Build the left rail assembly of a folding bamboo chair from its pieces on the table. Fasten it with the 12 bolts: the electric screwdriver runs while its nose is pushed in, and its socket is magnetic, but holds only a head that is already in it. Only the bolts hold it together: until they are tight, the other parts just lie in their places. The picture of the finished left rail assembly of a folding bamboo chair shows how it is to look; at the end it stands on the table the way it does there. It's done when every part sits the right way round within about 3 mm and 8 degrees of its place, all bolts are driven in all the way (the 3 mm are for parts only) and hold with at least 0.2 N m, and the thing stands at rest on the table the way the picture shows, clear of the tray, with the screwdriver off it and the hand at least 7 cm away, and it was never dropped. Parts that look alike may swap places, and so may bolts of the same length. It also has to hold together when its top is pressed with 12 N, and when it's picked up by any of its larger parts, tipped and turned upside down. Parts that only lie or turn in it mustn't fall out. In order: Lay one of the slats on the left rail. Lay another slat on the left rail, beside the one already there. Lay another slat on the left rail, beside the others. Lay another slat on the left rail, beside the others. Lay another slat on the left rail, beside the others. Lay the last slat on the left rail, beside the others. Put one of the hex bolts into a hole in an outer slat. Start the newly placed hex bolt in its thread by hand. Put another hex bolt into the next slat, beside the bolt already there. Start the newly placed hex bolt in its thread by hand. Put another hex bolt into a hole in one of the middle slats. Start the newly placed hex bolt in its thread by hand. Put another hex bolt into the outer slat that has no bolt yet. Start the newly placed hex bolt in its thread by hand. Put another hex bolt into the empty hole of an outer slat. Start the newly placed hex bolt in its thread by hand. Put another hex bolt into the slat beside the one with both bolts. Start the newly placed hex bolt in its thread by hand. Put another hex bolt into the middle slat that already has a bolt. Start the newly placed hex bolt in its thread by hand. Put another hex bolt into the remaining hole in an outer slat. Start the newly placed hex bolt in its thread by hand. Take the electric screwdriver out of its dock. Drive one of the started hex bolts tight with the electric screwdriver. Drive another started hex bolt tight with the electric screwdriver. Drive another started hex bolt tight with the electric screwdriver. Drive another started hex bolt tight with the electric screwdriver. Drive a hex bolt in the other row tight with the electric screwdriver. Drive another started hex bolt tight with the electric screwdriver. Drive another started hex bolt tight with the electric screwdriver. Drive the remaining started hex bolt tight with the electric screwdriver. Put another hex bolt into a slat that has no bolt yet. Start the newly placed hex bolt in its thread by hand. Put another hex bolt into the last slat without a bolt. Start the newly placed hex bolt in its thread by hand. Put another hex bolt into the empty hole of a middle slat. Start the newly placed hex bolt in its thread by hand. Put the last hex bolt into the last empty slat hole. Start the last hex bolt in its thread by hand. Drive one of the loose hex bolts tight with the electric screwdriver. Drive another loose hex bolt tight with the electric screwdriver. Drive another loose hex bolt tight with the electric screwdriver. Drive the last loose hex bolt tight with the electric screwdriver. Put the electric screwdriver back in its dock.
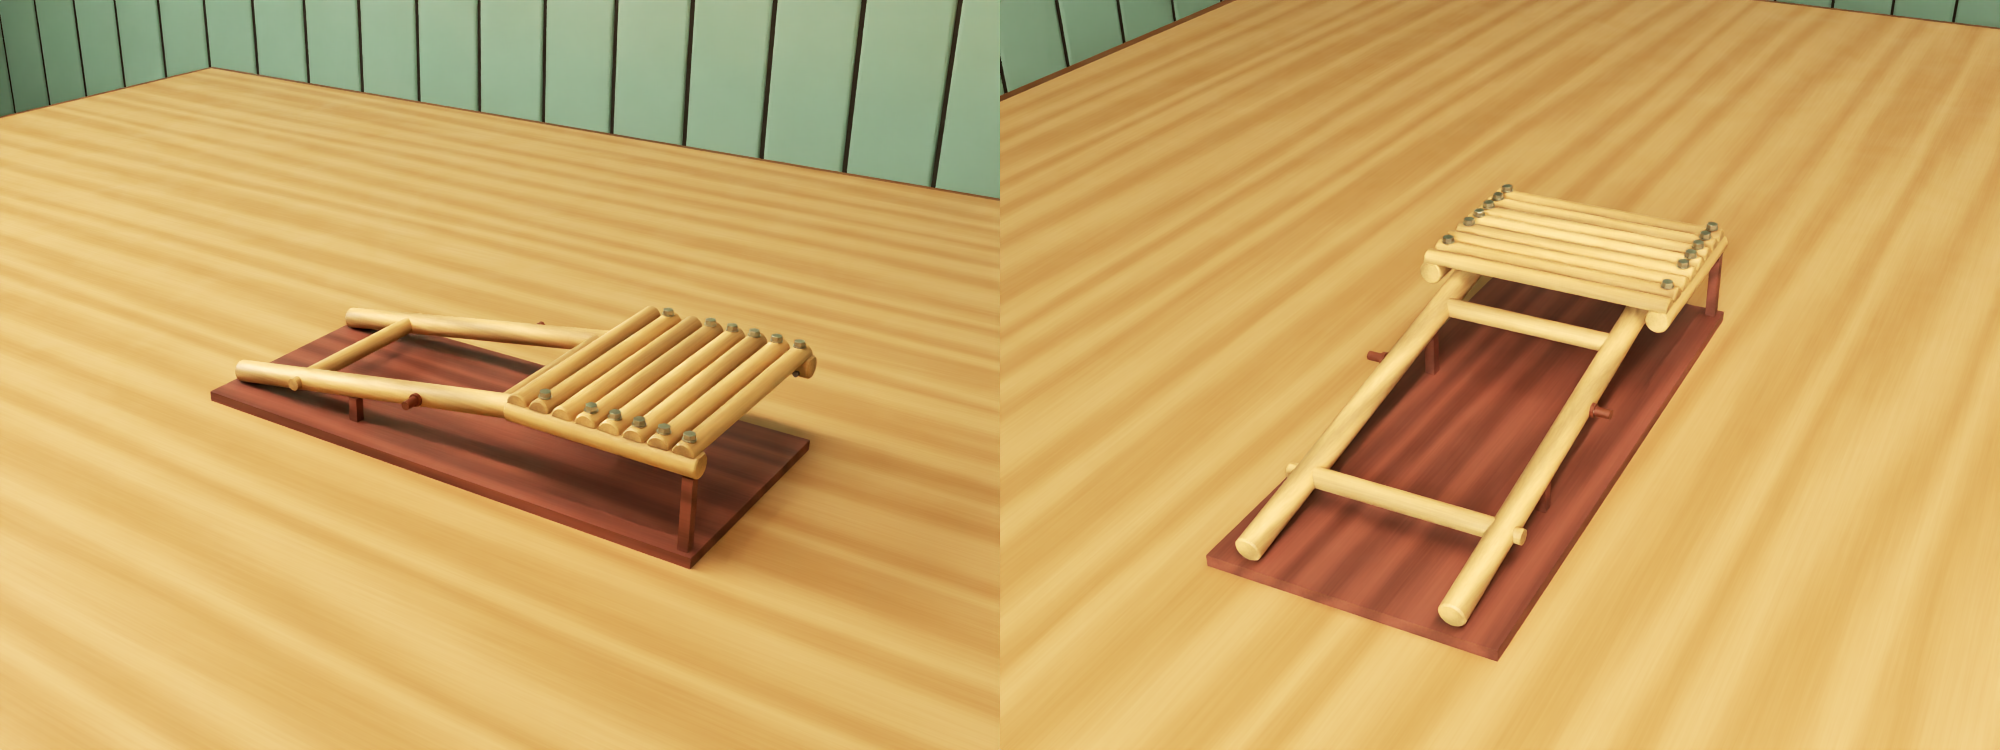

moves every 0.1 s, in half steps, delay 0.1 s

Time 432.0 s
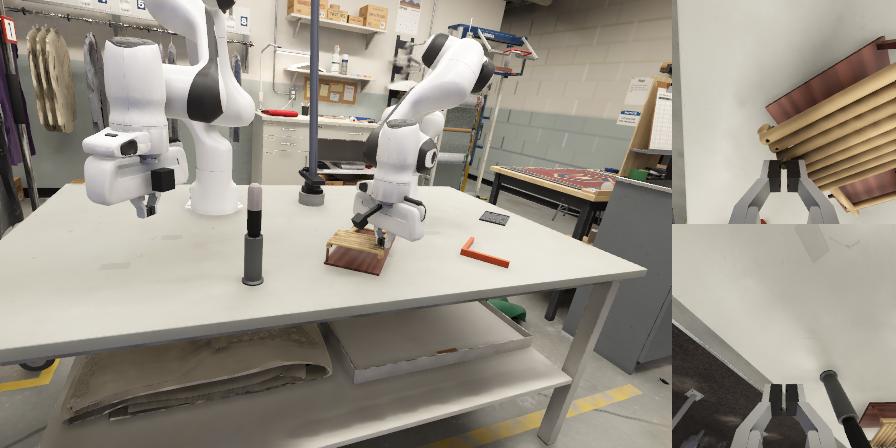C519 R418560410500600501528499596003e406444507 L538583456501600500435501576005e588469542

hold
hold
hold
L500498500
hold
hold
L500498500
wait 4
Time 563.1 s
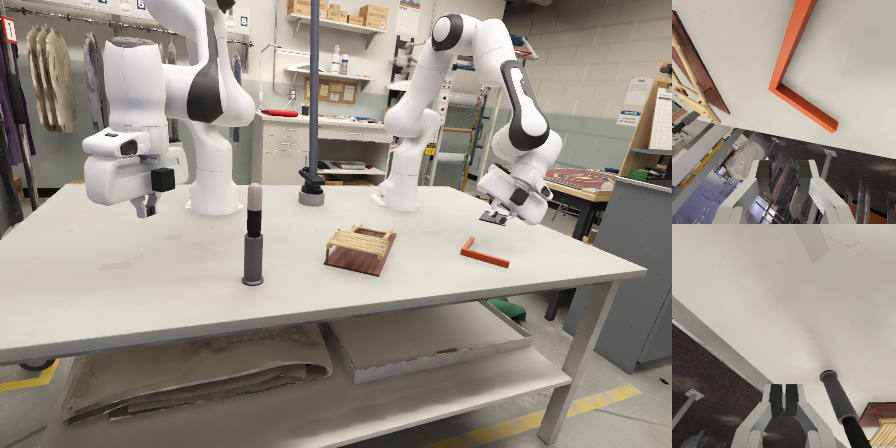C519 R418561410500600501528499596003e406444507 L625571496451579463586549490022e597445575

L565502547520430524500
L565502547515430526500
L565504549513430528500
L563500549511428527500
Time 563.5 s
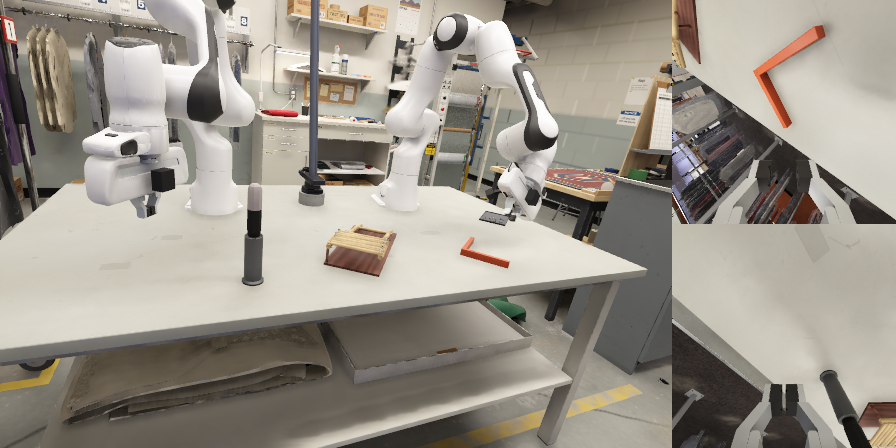C519 R418561410500600501528499596003e406444507 L636572505458577451571561534022e599444579

L559496551509428527500
L555494552509428527500
L550498558509430529500
L548500559509430529500
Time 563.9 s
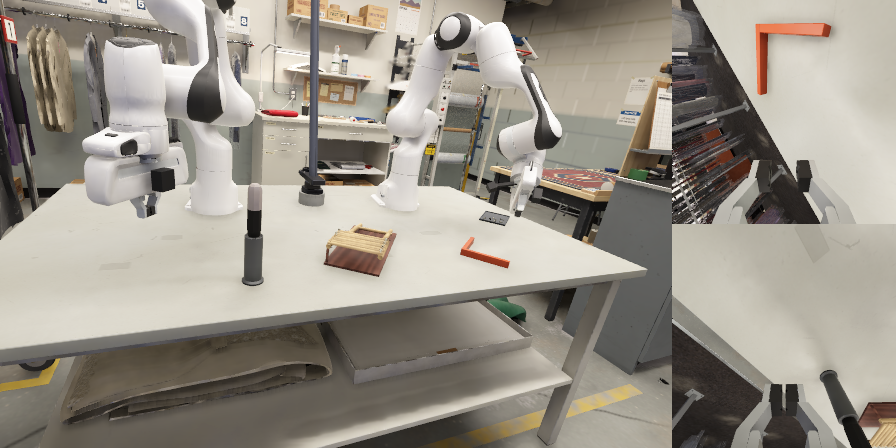C519 R418561410500600501528499596003e406444507 L650571517475573437523568569022e600442584

L545500563509430531500
L547500565505430531500
L547504567501430532500
L547502567499428532500
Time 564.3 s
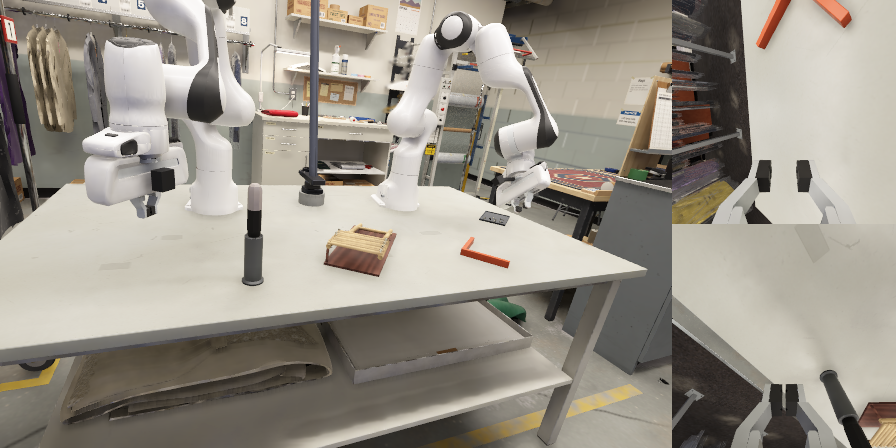C519 R418561410500600501528499596003e406444507 L660571531492572431470565570022e600441589

L543500569499428530500
L535498570499430530500
L526500573499430530500
L524500577497428530500
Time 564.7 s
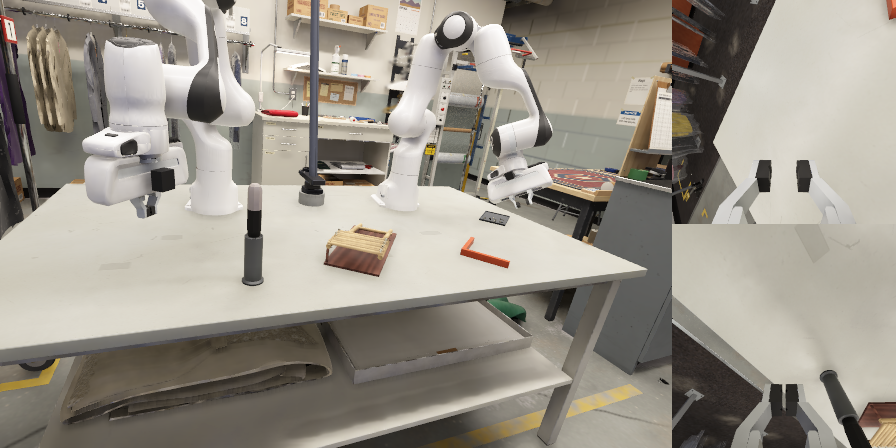C519 R418561410500600501528499596003e406444507 L668571546513571431425553541022e600440593

L522500579495430530500
L521500581491430529500
L521502581487430529500
L520510579483432526500
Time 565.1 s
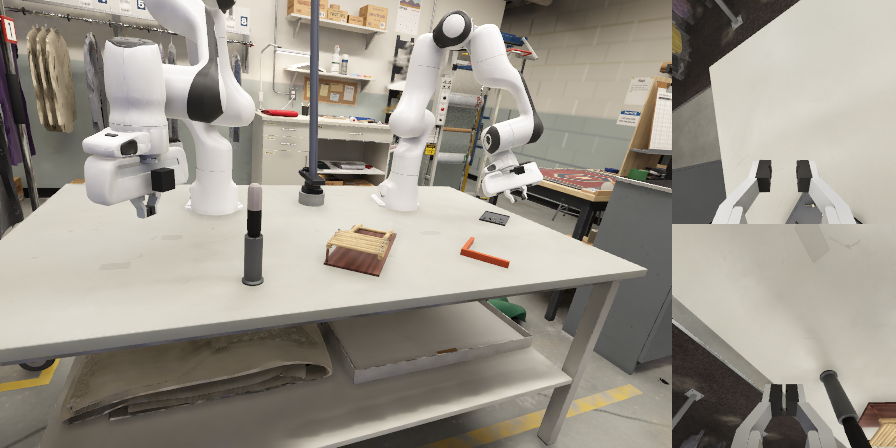C519 R418561410500600501528499596003e406444507 L672571562531572438406534492022e598439598

L518520576481434524500
L516536572482436520500
L515548568482440518500
L512562560484446514500
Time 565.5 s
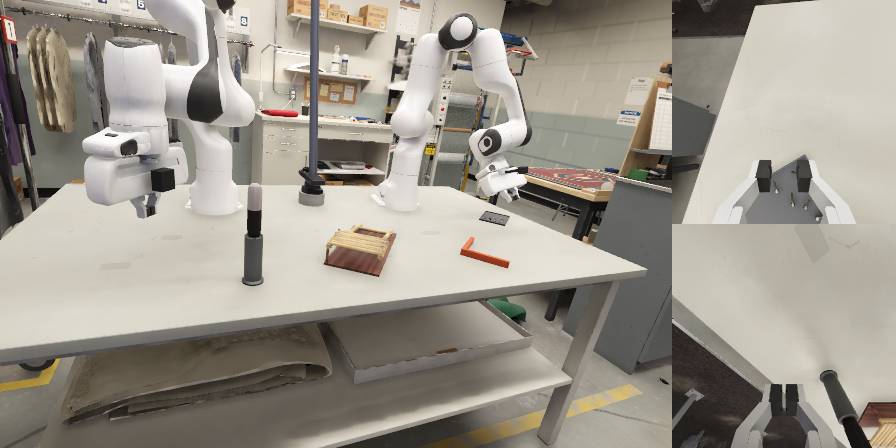C519 R418561410500600501528499596003e406444507 L675577578547571448418514445022e601440599

L505570549487456511500
L500568538489468509500
L499554530491478505500
L500538518496488502500
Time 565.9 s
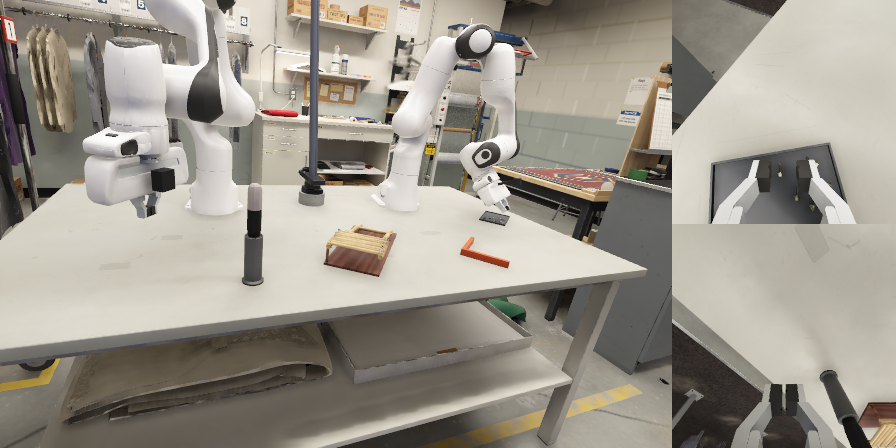C519 R418560410500600501528499596003e406444507 L676590588556570456437502422022e614446595

L497524510
L498512502500500500500
hold
hold
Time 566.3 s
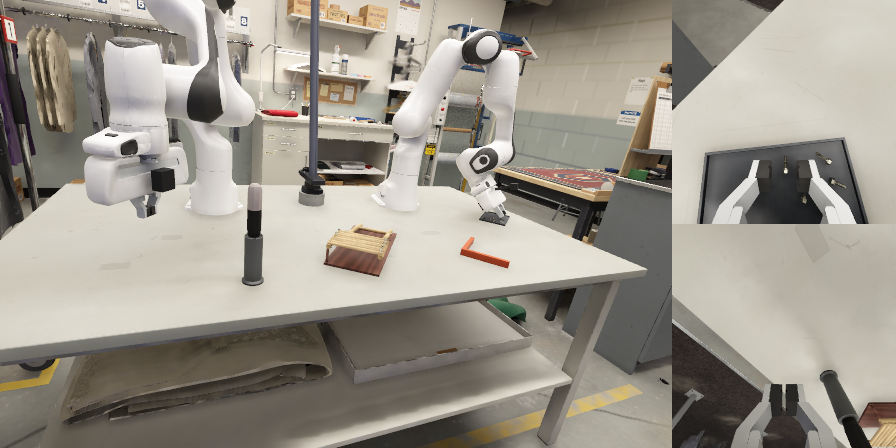C519 R418560410500600501528499596003e406444507 L676595590557570457440501420022e620449593

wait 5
L500500500500500500489
L498502500
L496504502
L496506502
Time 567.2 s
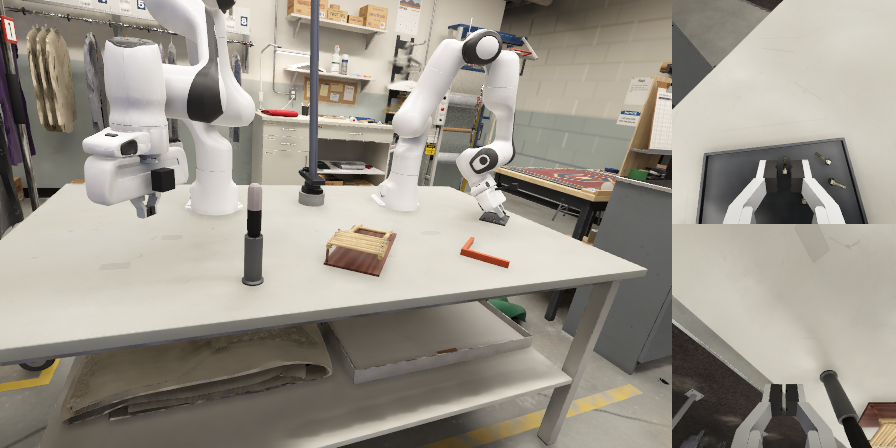C519 R418560410500600501528499596003e406444507 L676595590557570457440501420011e620450593

L498506502500498500500
L498506500
L498504500
L498504498
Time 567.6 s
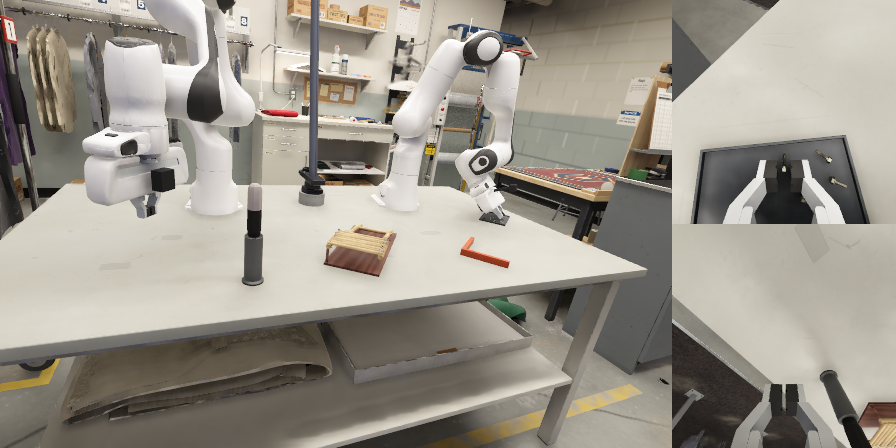C519 R418560410500600501528499596003e406444507 L675596590558570458440501420011e621450592

L498504500
L498504500
L500502502
hold
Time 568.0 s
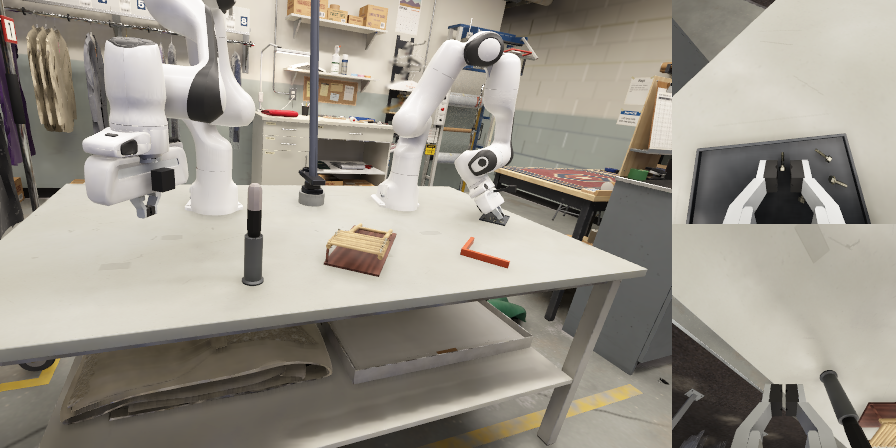C519 R418560410500600501528499596003e406444507 L675597590557570458440501420011e621451592

hold
L500502500
hold
L500502500
L500502500
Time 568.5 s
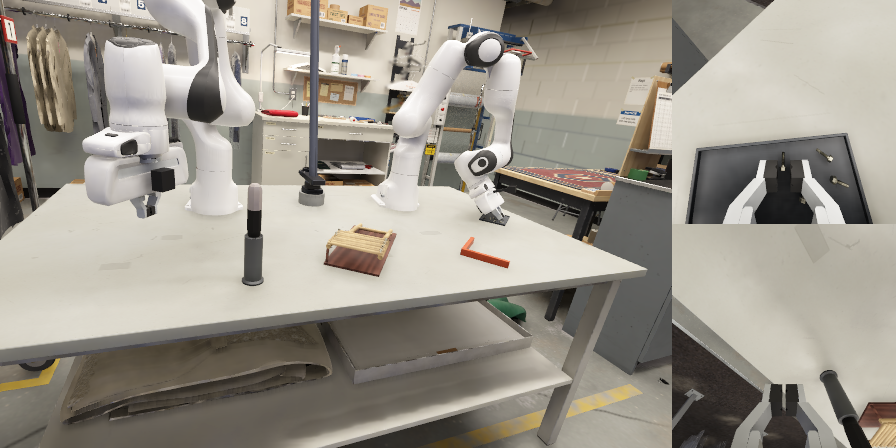C519 R418560410500600501528499596003e406444507 L675597590557570458440501420011e622451592

hold
L500502502
hold
hold
L500504500
hold
L500500500
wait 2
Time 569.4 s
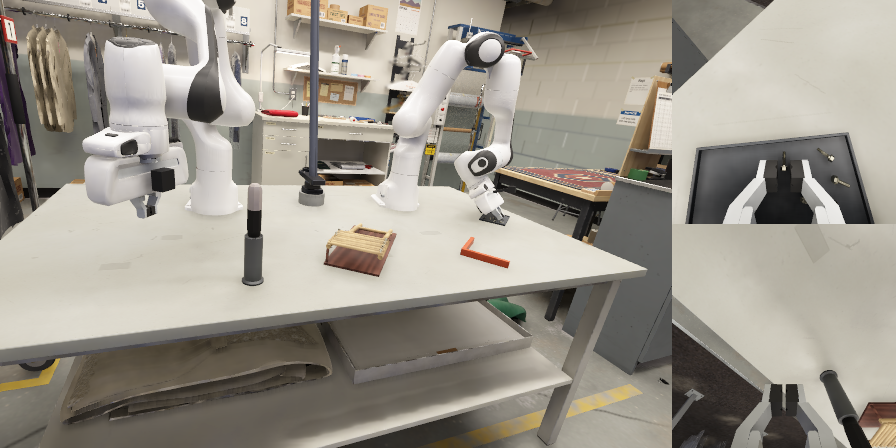C519 R418560410500600501528499596003e406444507 L675598590557570458440501420011e622451592

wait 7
L502498498
L504496496
L504496496500498500500
hold
L500500500500498500500
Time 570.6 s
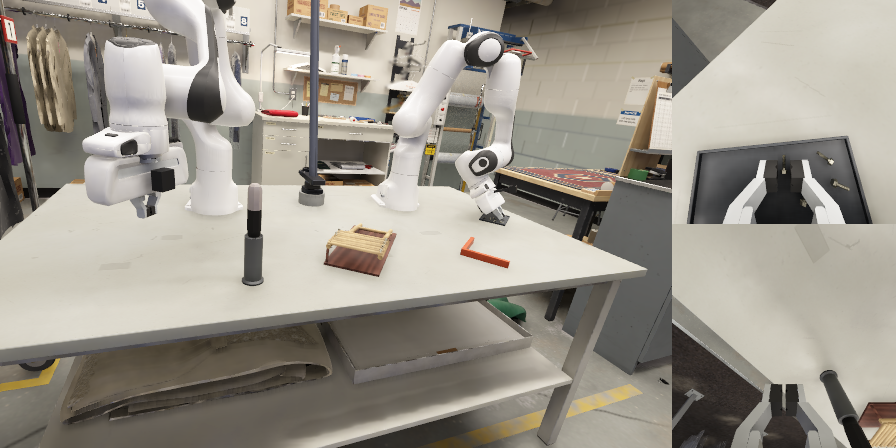C519 R418560410500600501528499596003e406444507 L676597590558570458441501419011e621451592

L498502500500498500500
hold
L500504500
hold
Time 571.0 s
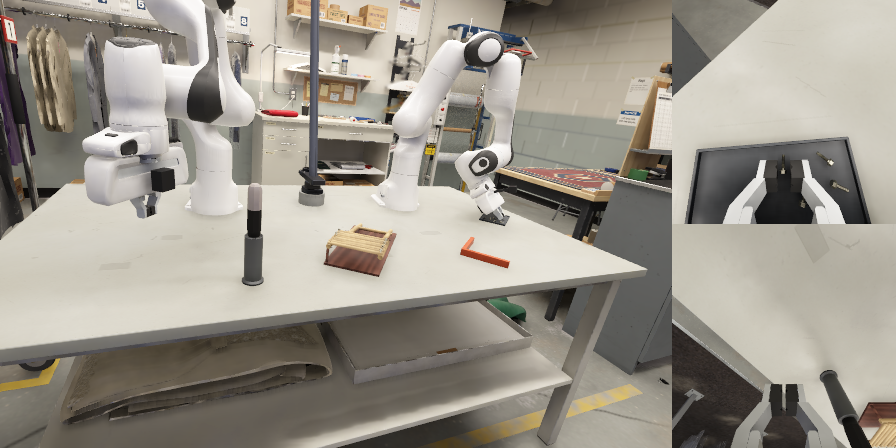C519 R418560410500600501528499596003e406444507 L675597589558570459442500419011e622451591

L500502502
L500502502
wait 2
L500504502
hold
L500500500
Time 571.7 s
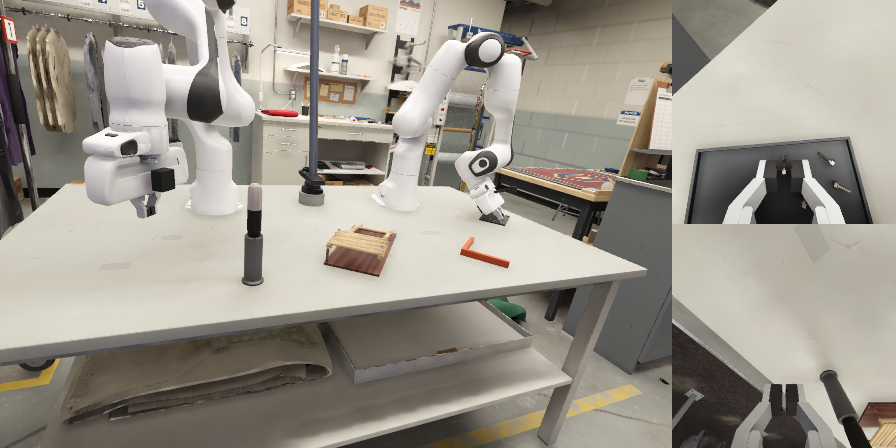C519 R418561410500600501528499596003e406444507 L675598590558570459442500419011e622451591

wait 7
L500500500500500500497
hold
hold
hold
hold
hold
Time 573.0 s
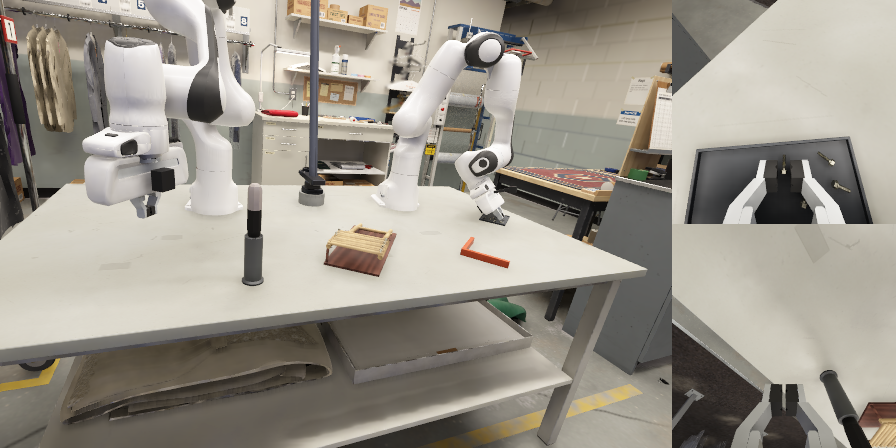C519 R418560410500600501528499596003e406444507 L675598590558570459442500419011e622451591

hold
L500500500500500500497
hold
hold
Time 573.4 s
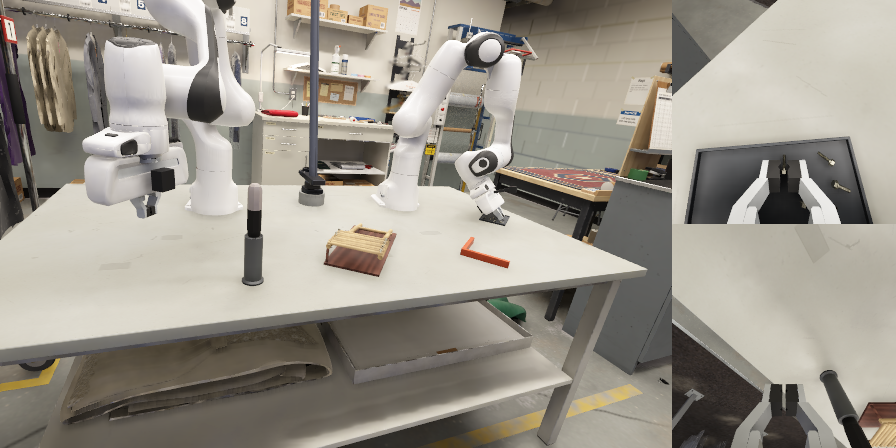C519 R418560410500600501528499596003e406444507 L675598590558570459442500419006e622451591

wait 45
L500498500
L500492500
L498482498
L494472495500502500500
L491454491500504500500
